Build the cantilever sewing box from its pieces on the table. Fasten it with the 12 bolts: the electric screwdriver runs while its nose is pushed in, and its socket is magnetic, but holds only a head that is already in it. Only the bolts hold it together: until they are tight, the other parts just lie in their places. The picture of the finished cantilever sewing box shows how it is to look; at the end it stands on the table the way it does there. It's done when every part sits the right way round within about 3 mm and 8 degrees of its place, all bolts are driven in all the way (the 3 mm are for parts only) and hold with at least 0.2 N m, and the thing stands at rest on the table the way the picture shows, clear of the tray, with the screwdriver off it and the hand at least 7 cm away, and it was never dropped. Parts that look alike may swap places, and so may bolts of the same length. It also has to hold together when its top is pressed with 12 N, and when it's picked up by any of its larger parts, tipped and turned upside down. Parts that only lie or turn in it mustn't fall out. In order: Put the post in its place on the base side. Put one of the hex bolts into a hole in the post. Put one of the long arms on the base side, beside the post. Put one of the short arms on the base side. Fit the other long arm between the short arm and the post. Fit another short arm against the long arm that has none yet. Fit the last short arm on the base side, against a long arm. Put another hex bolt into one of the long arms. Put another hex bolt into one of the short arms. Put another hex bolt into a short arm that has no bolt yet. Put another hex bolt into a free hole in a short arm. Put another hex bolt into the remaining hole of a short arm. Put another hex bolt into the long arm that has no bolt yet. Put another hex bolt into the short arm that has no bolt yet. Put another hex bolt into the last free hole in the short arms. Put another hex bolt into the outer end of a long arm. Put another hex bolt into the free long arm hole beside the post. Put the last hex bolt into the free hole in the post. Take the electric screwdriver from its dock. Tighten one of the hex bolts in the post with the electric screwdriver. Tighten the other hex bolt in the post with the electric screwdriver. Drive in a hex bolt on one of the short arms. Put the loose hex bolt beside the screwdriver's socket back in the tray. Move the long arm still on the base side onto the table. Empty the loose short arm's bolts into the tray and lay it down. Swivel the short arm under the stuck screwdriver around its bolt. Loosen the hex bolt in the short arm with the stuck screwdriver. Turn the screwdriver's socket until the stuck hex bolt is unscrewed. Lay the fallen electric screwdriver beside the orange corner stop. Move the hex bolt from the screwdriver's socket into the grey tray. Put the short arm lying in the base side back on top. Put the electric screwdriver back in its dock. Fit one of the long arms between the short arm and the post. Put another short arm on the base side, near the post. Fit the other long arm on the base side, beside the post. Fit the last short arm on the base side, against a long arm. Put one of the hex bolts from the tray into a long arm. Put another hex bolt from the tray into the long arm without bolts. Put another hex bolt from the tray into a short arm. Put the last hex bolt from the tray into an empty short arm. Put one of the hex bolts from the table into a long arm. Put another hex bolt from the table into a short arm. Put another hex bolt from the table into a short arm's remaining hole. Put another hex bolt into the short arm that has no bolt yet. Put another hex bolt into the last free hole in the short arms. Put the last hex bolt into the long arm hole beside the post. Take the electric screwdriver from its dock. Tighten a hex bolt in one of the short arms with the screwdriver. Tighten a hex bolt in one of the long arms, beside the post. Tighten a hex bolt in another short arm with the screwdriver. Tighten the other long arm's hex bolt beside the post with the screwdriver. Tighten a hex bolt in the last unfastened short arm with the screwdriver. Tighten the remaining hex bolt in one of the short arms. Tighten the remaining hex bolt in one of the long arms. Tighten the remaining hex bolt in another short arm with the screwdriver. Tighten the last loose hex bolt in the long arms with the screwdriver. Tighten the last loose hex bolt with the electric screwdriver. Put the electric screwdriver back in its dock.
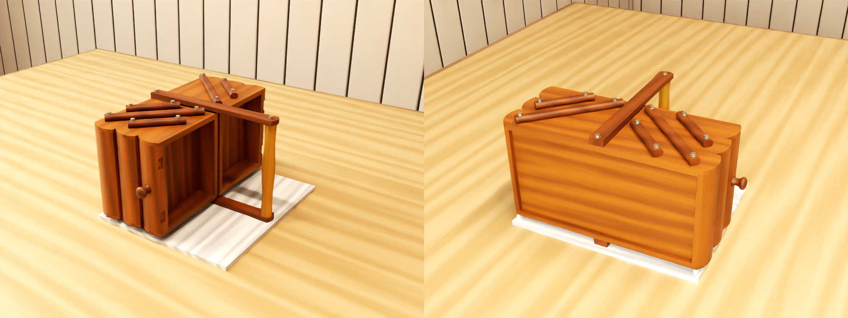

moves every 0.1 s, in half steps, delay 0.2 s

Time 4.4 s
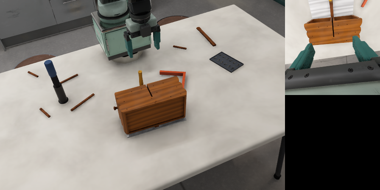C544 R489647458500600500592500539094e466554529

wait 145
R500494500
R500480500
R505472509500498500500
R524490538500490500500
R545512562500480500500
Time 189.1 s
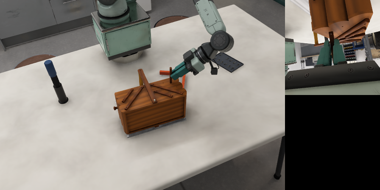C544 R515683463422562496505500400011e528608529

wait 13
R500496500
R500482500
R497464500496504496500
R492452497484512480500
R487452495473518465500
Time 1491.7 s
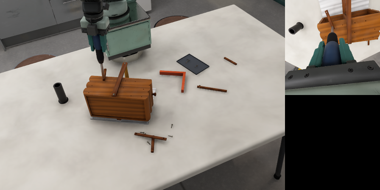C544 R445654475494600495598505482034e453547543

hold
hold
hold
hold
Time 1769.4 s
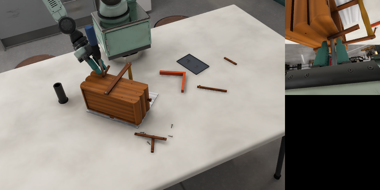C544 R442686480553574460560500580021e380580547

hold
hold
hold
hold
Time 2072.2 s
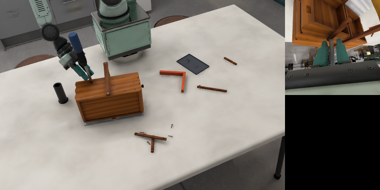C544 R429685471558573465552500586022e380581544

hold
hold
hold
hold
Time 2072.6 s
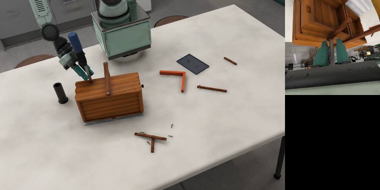C544 R429685471558573465552500586022e380581544

hold
hold
hold
hold
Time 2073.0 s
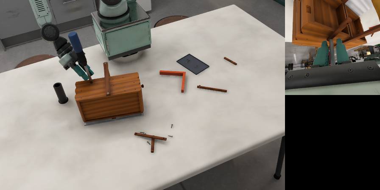C544 R429685471558573465552500586022e380581544

hold
hold
hold
hold
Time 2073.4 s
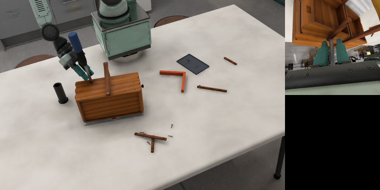C544 R429685471558573465552500586022e380581544

hold
hold
hold
R500500500500500497500
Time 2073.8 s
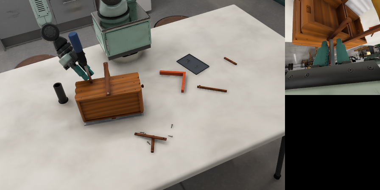C544 R429685471558573465552500586022e380581544

R497500497499500490500
R497500497498500486478
R499502499
hold
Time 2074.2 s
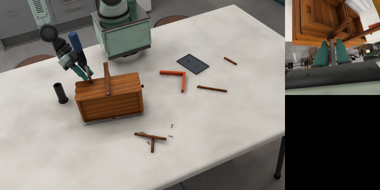C544 R429685471563569464552497586022e377585545

hold
hold
hold
R499500501500494500500
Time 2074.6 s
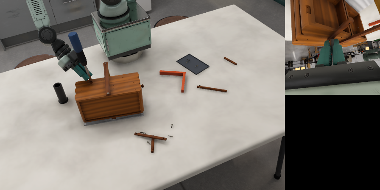C544 R429685471564568464552497586010e377586545

R499500501500480500500
R499500501500470500500
R499500501501466501500
R497500500501464501500
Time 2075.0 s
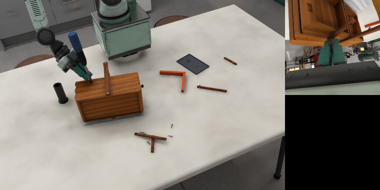C544 R429685471568568472540497592010e377587542

R497500500500466500500
R499500499500464500500
R499500499499464501500
R499500499499466501500
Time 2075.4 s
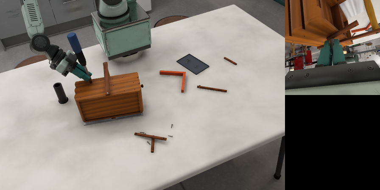C544 R429685471573568492514497599010e379589534

R499500499500466500500
R499500499500464503500
R499500496499464501500
R499500496499466501500
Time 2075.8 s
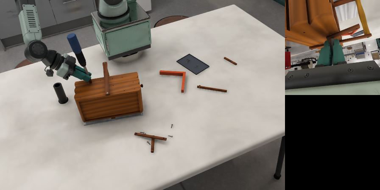C544 R429685471572568512487497599010e381593526

R499500496499468501500
R499500496499466501500
R500500494497466500500
R500500494497466500500
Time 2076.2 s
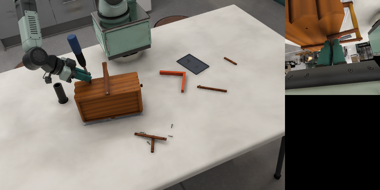C544 R429685471567568531461496592010e385597518

R502500496497466500500
R500500494497466500500
R502500493497466500500
R502500493496466501500
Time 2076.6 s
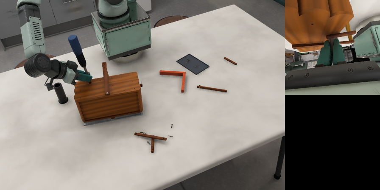C544 R429685471556567548438496578010e389601511

R503500494496466501500
R503502494496466498500
R503502494496466498500
R504500493497468500500
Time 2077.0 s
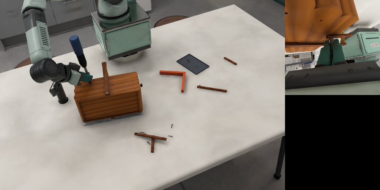C544 R429685471541567561419496558010e394603504

R504500493497466500500
R506502495496464498500
R506502495496466498500
R506502495497470497500
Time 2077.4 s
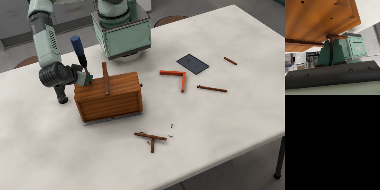C544 R429685471524568570407496536010e400604499

R506500495497484497500
R506502495497496497514
R506500495497500497512
hold
